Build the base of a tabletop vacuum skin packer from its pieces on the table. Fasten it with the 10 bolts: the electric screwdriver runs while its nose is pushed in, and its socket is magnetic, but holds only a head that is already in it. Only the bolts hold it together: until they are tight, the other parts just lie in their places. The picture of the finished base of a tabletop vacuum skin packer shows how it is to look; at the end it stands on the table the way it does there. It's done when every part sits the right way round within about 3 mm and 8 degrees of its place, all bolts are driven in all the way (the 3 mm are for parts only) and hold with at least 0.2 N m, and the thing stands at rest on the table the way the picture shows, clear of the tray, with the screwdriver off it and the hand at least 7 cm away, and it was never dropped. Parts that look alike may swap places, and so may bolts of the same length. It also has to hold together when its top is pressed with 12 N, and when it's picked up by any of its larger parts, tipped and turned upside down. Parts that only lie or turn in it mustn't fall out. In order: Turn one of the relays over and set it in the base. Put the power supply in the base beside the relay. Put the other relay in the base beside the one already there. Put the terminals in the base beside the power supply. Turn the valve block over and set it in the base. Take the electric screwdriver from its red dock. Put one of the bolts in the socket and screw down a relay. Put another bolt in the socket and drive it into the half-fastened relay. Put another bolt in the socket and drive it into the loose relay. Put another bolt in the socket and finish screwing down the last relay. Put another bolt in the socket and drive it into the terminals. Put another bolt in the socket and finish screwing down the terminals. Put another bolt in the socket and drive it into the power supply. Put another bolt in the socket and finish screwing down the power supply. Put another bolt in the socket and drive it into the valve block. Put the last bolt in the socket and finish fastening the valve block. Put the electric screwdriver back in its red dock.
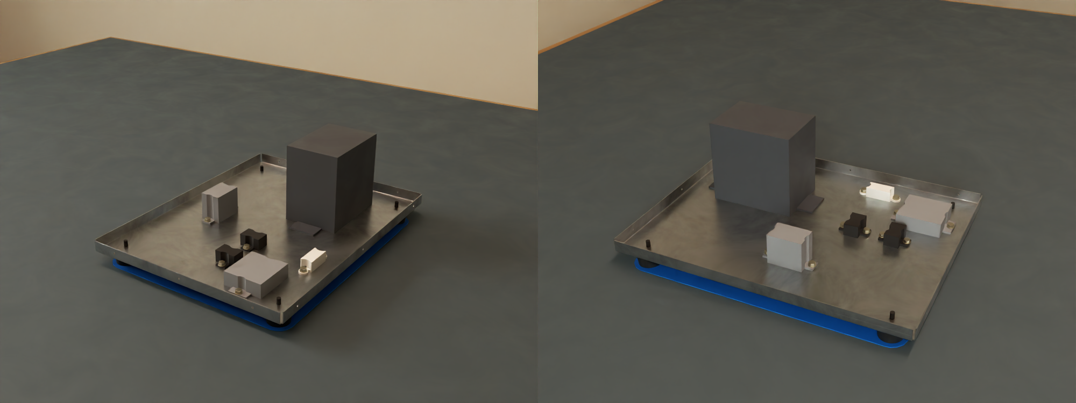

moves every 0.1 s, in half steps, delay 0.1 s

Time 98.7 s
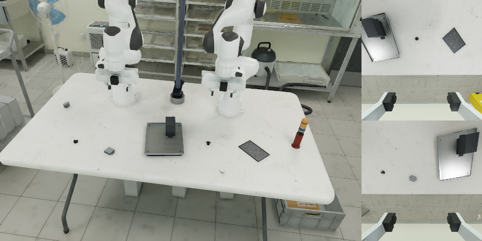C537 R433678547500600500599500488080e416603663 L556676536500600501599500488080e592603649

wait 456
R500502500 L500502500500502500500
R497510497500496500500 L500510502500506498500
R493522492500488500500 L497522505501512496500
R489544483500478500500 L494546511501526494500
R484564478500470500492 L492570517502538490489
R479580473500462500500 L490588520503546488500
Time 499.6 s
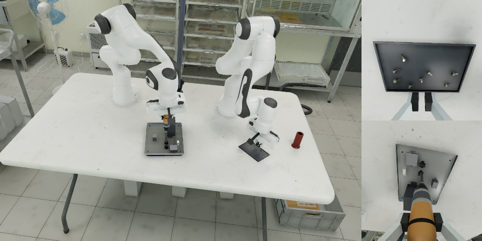C537 R491719546495599516402499479035e421616618 L620761546500600501438499578009e601614599

hold
hold
hold
hold
hold
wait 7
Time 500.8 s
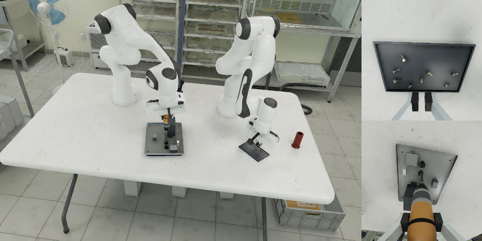C537 R491719546495599516402499479035e421616618 L620761546500600501438499578009e601614599

hold
hold
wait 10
R502502500
R504506501
R502508502
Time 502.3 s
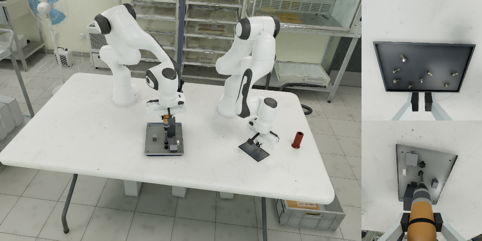C537 R491719546495599516402499479035e421616618 L620761546500600501438499578009e601614599

R500506500
R500506500
R500506500
R500506500
R500504500
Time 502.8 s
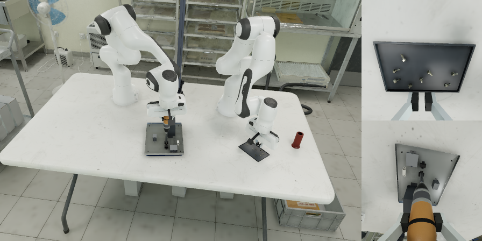C537 R491721546495598517402499479035e421617617 L620761546500600501438499578009e601614599

R500502500
R500502500
R500502500
R500502500
R500502498
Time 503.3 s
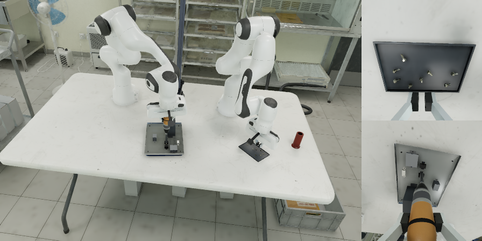C537 R491723546495599517402499479035e422617617 L620761546500600501438499578009e601614599

R500504500
hold
hold
hold
hold
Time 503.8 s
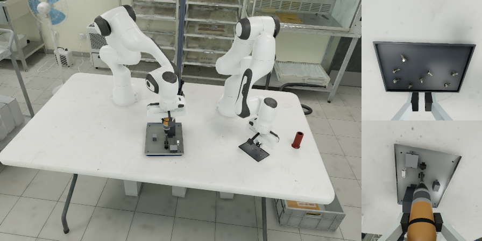C537 R491723546495599516402499479035e422617616 L620761546500600501438499578009e601614599

hold
hold
hold
hold
hold
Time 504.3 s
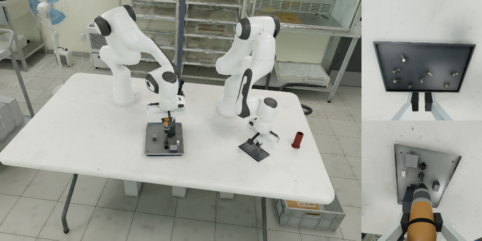C537 R491723546495599516402499479035e422617616 L620761546500600501438499578009e601614599

hold
hold
hold
hold
hold
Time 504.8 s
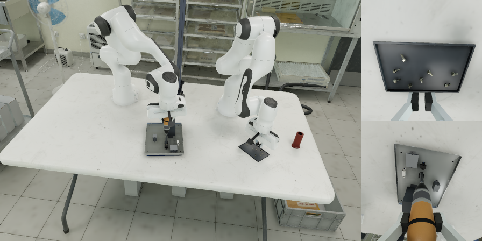C537 R491723546495599516402499479035e422617616 L620761546500600501438499578009e601614599

hold
hold
hold
hold
hold
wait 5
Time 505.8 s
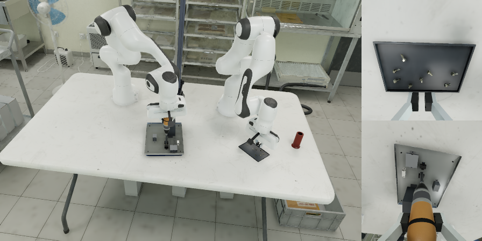C537 R491723546495599516402499479035e422617616 L620761546500600501438499578009e601614599

hold
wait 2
R500502500
R500506500
R500508500
R500508500
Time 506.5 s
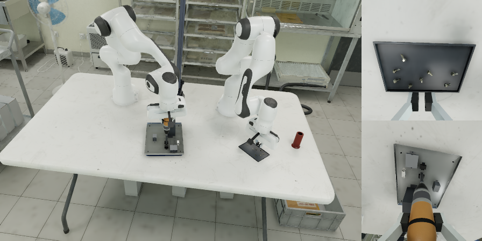C537 R491724546495599516402499479035e422618616 L620761546500600501438499578009e601614599

R500510500
hold
hold
hold
R500508502
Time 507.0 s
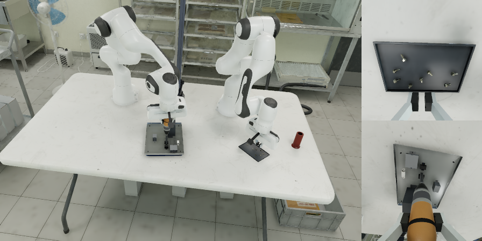C537 R491725546495598517402499479035e422618615 L620761546500600501438499578009e601614599

hold
hold
R498508502500500498500
hold
hold
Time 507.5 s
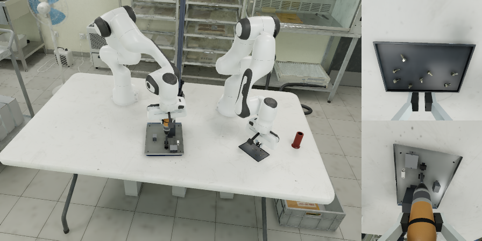C537 R491725546495599517402499479035e421618615 L620761546500600501438499578009e601614599

hold
hold
hold
R500508502
hold
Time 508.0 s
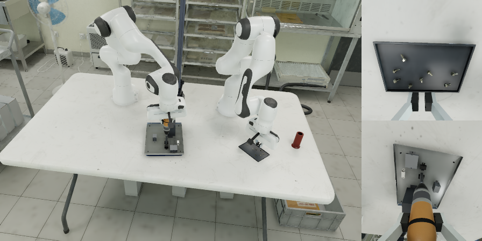C537 R491725546495599516402499479035e422618615 L620761546500600501438499578009e601614599

hold
hold
hold
R500508500
hold
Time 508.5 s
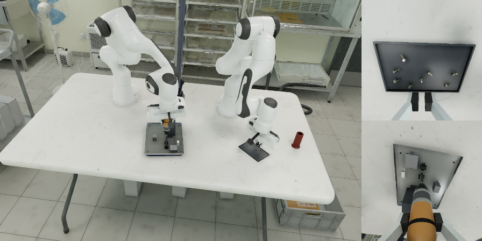C537 R491725546495599517402499479035e422618615 L620761546500600501438499578009e601614599

R500508502
hold
hold
hold
hold
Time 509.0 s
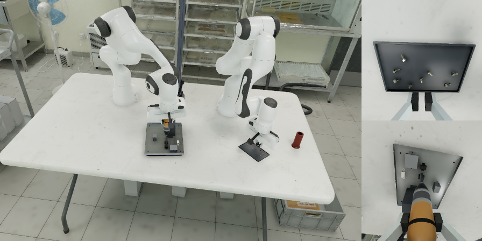C537 R491725546495599516402499479035e422618615 L620761546500600501438499578009e601614599

hold
R500508502
hold
hold
hold
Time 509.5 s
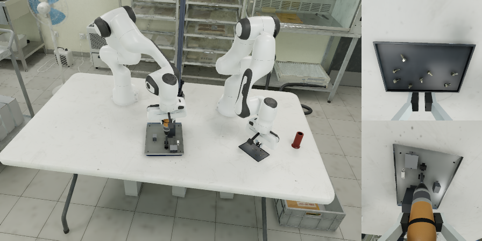C537 R491726546495599516402499479035e422618615 L620761546500600501438499578009e601614599

R500508500
hold
R500508502
hold
hold
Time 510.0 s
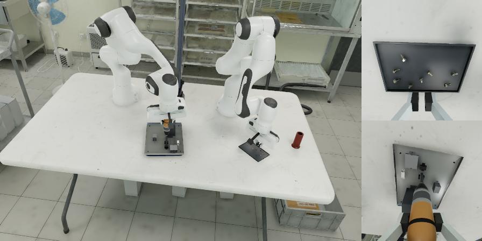C537 R491726546495599516402499479035e422618615 L620761546500600501438499578009e601614599

hold
hold
hold
R500508500
hold
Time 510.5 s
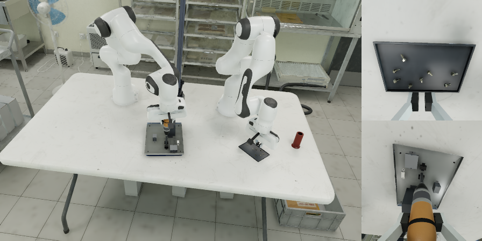C537 R491726546495599517402499478035e422618615 L620761546500600501438499578009e601614599

hold
R500508502
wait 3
Re488506489
hold
hold
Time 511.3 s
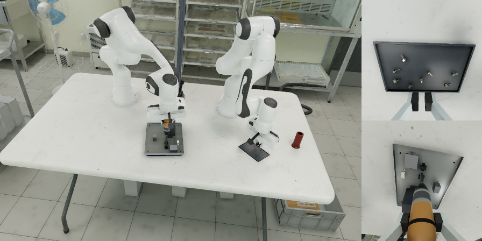C537 R491726546495598517402499478035e420619614 L620761546500600501438499578009e601614599

hold
hold
hold
hold
hold
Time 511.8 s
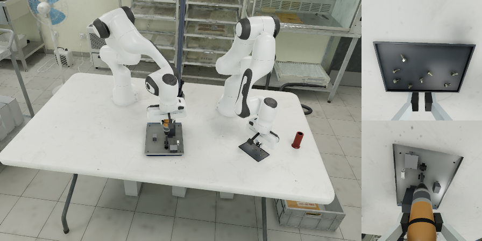C537 R491726546495598517402499479035e420619614 L620761546500600501438499578009e601614599

hold
hold
hold
hold
hold
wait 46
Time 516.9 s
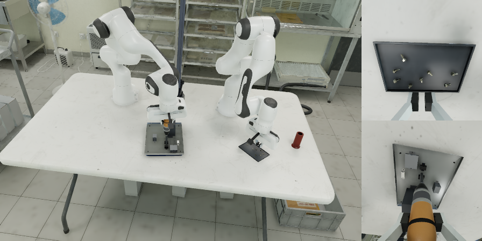C537 R491726546495598517402499479035e420619614 L620761546500600501438499578009e601614599

hold
hold
hold
hold
hold
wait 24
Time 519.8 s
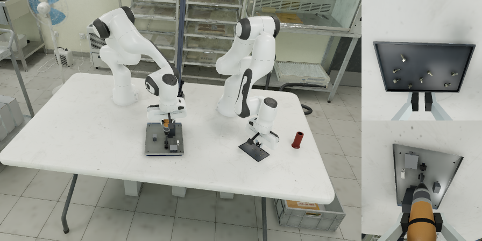C537 R491726546495598517402499479035e420619614 L620761546500600501438499578009e601614599

hold
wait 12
R500504502 L500504500502496500500
R500500502 L500508500502490500500
R500496502 L500514500500482500500
R500490502 L500518500498478500500
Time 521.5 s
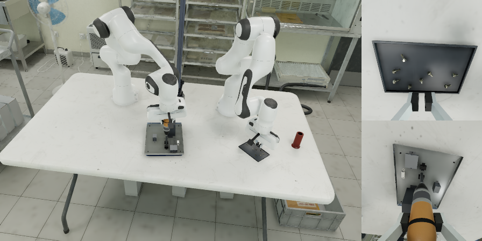C537 R491725546495599517402499479035e420618614 L620762546499600501434499575009e601615597

R500480500 L500520502500484500500
R502468498 L500516500500492500500
R501468496 L500512500
R499476496 L500508500
R498486498 L500506500
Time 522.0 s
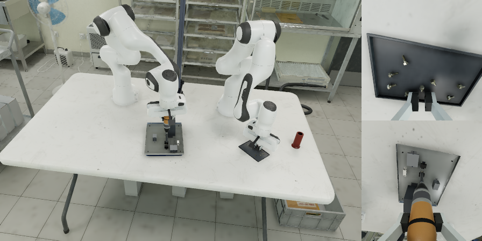C537 R491720546496599516402499479035e420617617 L619767546499600501426499568009e601618594

hold
L500502500
hold
hold
hold
Le477502493
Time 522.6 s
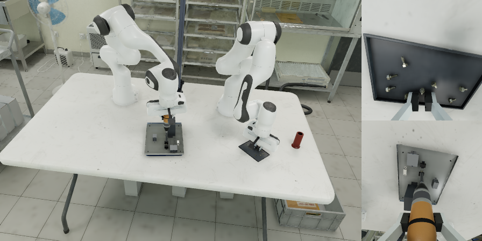C537 R491719546496598517402499479035e420617617 L619767546499600501426499568009e602618593

hold
hold
hold
R500498500
hold
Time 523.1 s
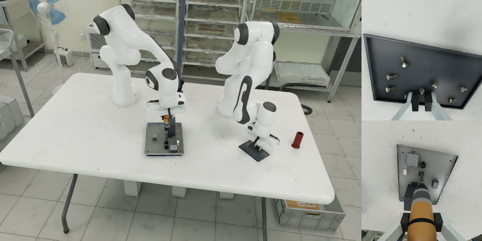C537 R491719546496598517402499479035e420617617 L619767546499600501426499568009e599619592

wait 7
L500500500500500500491
hold
hold
hold
hold
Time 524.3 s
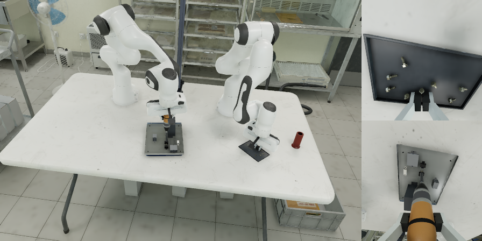C537 R491719546496598517402499479035e420617617 L619767546499600501426499568002e599619592

hold
hold
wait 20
R504496499
R521488498 L500494500
R543478499 L498488500502500502500
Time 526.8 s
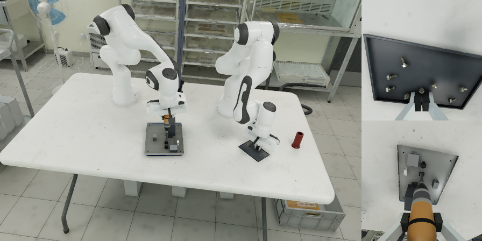C537 R493718545496598517402499479035e420617617 L619767546499600501426499568002e599618593

R571466501 L487478493501502504500e486486517
R583462503 L470474485502506511500
R569468504 L447472470504512519500
R545480501 L428476462506516528500
R533486499 L411478458505520534500
